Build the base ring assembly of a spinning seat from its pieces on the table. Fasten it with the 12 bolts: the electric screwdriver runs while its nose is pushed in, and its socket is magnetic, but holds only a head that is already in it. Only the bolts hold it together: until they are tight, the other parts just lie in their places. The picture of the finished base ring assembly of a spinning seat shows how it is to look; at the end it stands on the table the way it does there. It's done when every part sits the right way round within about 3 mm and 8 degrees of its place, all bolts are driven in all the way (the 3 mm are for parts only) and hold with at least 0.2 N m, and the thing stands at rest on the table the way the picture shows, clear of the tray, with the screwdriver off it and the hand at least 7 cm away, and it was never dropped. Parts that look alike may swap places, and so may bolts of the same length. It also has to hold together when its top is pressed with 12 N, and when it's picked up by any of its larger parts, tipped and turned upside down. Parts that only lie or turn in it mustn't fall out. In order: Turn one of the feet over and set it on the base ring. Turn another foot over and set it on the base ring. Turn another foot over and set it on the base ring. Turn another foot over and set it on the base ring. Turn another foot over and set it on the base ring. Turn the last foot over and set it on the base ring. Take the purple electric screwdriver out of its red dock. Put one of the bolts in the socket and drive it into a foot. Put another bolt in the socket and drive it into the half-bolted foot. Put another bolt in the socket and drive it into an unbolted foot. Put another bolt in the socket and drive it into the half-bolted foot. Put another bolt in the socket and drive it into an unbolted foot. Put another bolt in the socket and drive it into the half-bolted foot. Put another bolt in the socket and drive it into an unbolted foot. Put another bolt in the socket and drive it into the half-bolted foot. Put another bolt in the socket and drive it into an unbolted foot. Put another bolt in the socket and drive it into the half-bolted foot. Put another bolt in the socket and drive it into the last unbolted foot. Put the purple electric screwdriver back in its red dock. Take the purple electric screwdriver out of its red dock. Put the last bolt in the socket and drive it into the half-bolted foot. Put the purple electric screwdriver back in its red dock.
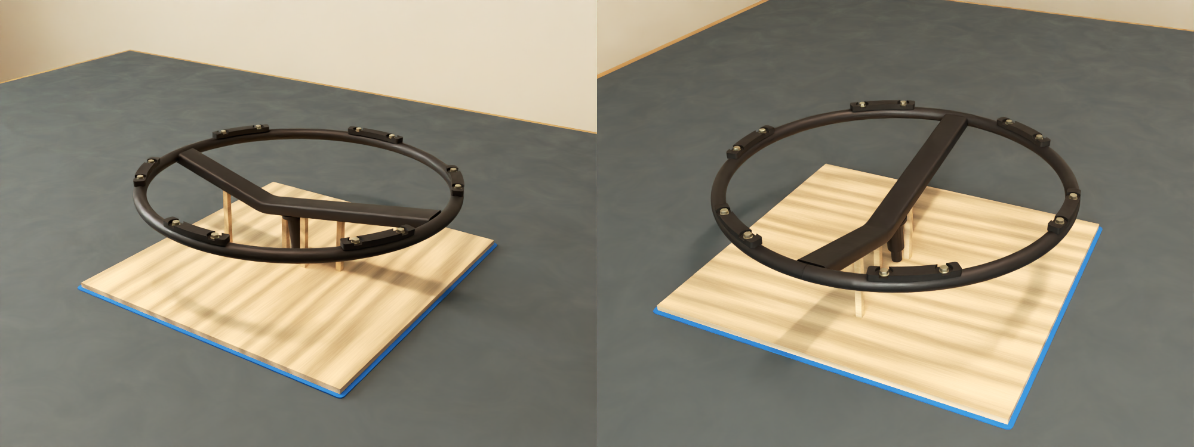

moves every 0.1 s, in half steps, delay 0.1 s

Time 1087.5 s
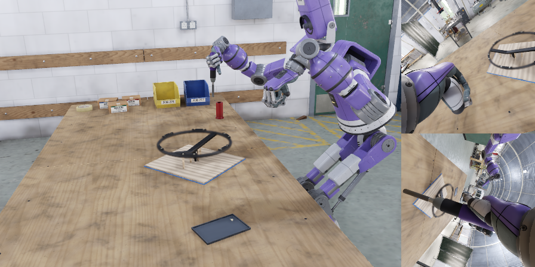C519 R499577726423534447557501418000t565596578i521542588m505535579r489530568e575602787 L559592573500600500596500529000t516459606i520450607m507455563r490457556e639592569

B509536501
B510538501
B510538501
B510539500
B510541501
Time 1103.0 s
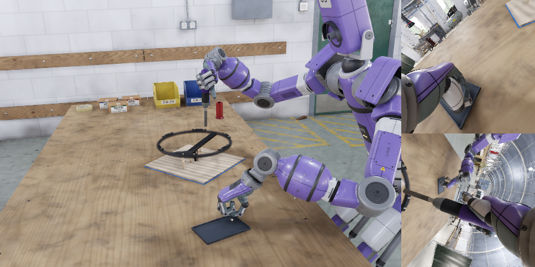C519 R490578608423534445558501419000t565596578i521542588m505535579r489530568e565602672 L518661514500600499600500490000t516459606i520450607m507455563r490457556e610629484

L501510490
L500504484
L500502482
L499502480
L497500482
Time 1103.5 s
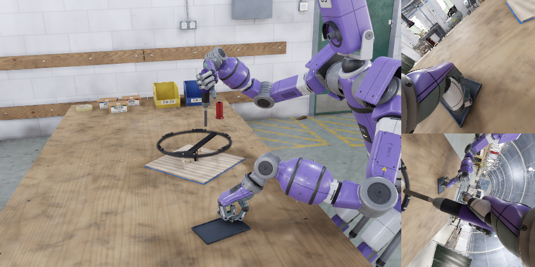C519 R490578608423534445558501419000t565596578i521542588m505535579r489530568e565602672 L518662511500600500600500490000t516459606i520450607m507455563r490457556e611628482

L496500483
L498494487
L499482492
L498472487
L497468473
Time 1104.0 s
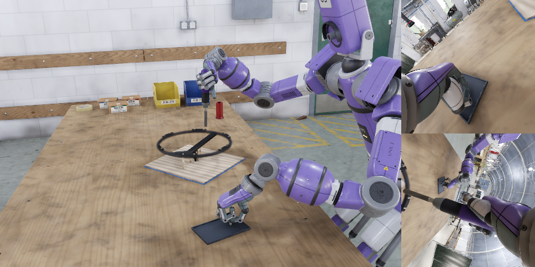C519 R490578608423534445558501419000t565596578i521542588m505535579r489530568e565602672 L518660508500600499600500490000t516459606i520450607m507455563r490457556e611626481

L496474465
L496480465
L496488478
L498494490
L500498497
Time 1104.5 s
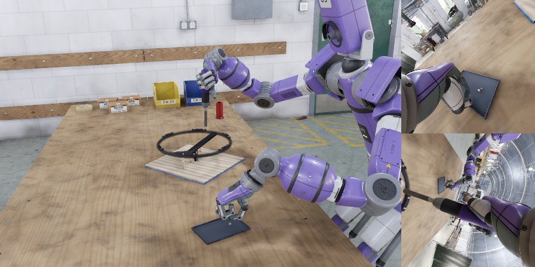C519 R490578608423534445558501419000t565596578i521542588m505535579r489530568e565602672 L517655501500600500600500490000t516459606i520450607m507455563r490457556e610623478

hold
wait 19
L499506510500498500500t503491495i502507494m500500501r500501502
L497514521500494500500t502499498i500498498m500500504r500502506
L496522531501490498500t501506501i499491500m500500507
L497526534501488498500t501508502i499491501m500501509r500503507
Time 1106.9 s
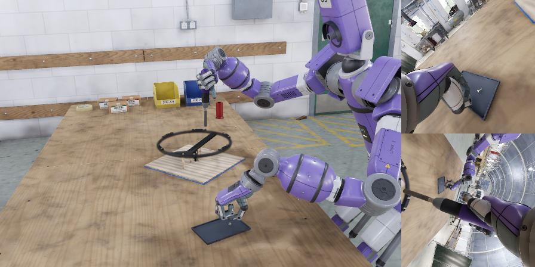C519 R490578608423534445558501419000t565596578i521542588m505535579r489530568e565602672 L516656503500600500600500493000t517459605i519448607m507455565r490458559e609625480

L499526526500492500500r500501505
L501524511m500501504r500500504
L500516503t500501500
Lr500500501
hold
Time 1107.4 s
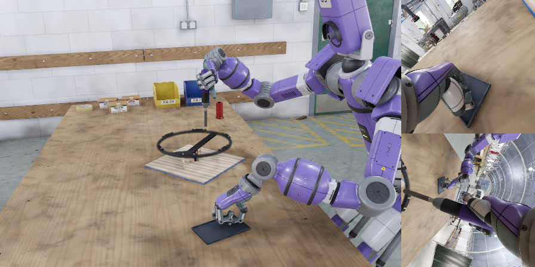C519 R490578608423534445558501419000t565596578i521542588m505535579r489530568e565602672 L516662508500600500600500497003t517466607i518440608m507457574r490459566e610628483

hold
L501500498
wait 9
L500502500
L501504498
hold
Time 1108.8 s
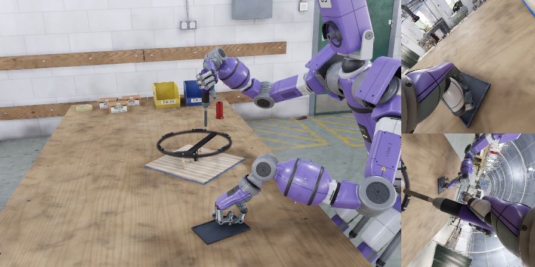C519 R490578608423534445558501419000t565596578i521542588m505535579r489530568e565602672 L516662508500600500600500497003t517467607i518440608m507457574r490460566e610628483

L500504500
L500504500
L499504502
L500500500
hold
hold
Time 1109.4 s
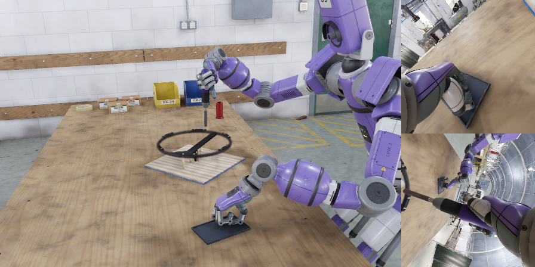C519 R490578608423534445558501419000t565596578i521542588m505535579r489530568e565602672 L516663508500600500600500497003t517467607i518440608m507457574r490460566e610628483

Li499499500
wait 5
L500502500
Lt500495500i500504501
hold
Li500505500
L503504500i501505500
Lt500499500i501505500
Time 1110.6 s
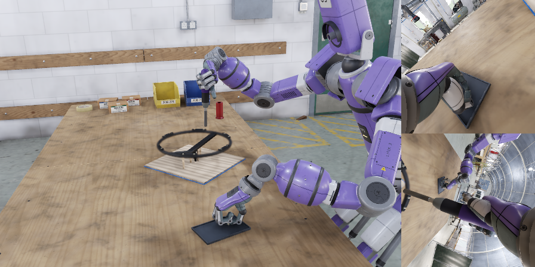C519 R490578608423534445558501419000t565596578i521542588m505535579r489530568e565602672 L516663508500600500600500497000t517462607i519445608m507457574r490460566e610628483

Lt500499500
L500502500t500497500i500502500
Lt500500499
Lt500498498i500503498m500500499r500500498
Lt501496497i501504497m500500497r500500497
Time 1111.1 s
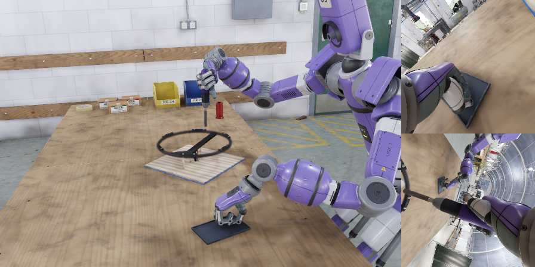C519 R490578608423534445558501419000t565596578i521542588m505535579r489530568e565602672 L516663508500600500600500497000t517461606i519448608m507457574r490460566e610628483

Lr500500497
Li501504498m500500497r500500497
Lm500500497r500500497
Lm500500497r500500497
Lm500500497r500500497
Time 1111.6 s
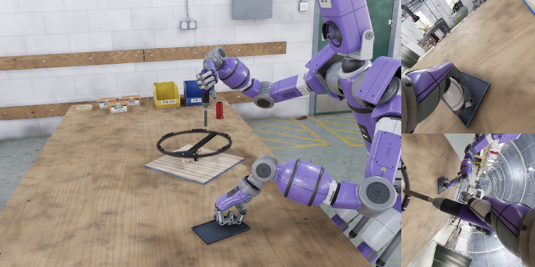C519 R490578608423534445558501419000t565596578i521542588m505535579r489530568e565602672 L516663508500600500600500497000t518461606i520448607m507457569r490460561e610628483

L502500501t501494498i501506497m500500497r500499497e503516518
L503496500t501490495i502509494m500500497
L503490500t501488494i502511493m500500497r500499498
L498486499t501489493i502511492m500499498r500499498
L497486500m500499498
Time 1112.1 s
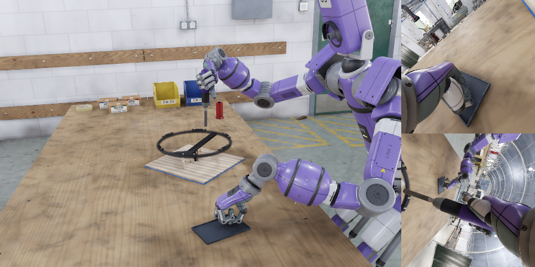C519 R490578608423534445558501419000t565596578i521542588m505535579r489530568e565602672 L516661507500600500600500497000t518460606i519448608m507456564r490458557e610630485

L497486500r500499499
L500488500m500499499
L501492498
hold
Li502512492
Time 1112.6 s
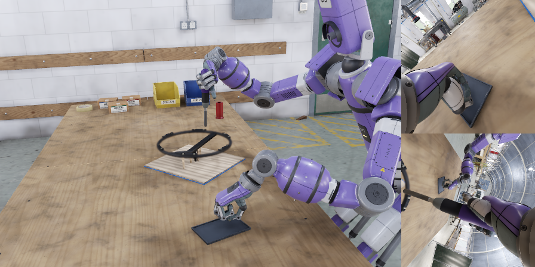C519 R490578608423534445558501419000t565596578i521542588m505535579r489530568e565602672 L516659507500600500600500497000t518460606i520448608m507455563r490457556e609629485

hold
hold
hold
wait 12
Lt501489494i502512491
L499494502
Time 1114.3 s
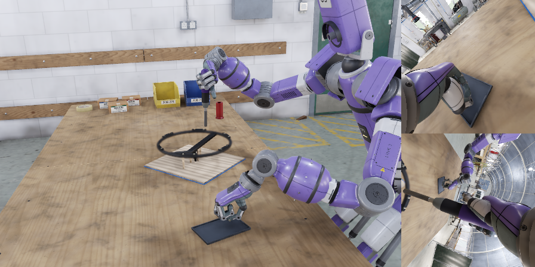C519 R490578608423534445558501419000t565596578i521542588m505535579r489530568e565602672 L516659507500600500600500497000t518460606i519448608m507455563r490457556e609629485

L499482502
L499468510499506507500i502512491
L498456520497522519500
L495456533492540530500
L494464540490550539500
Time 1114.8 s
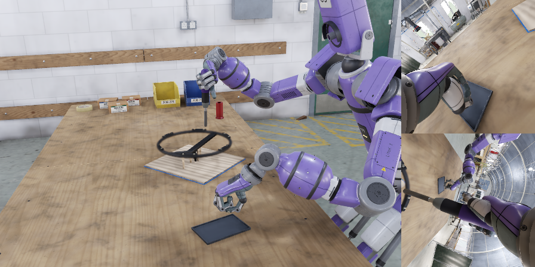C519 R490578608423534445558501419000t565596578i521542588m505535579r489530568e565602672 L515651511488599498598511483000t518460606i519448608m507455563r490457556e611628483

L493474544490554542500
L491476543490556542500
R498500496 L493476542490556542500
R495500485501502496500 L496474541490556542500
R489500467501504490500 L497476540490556542500
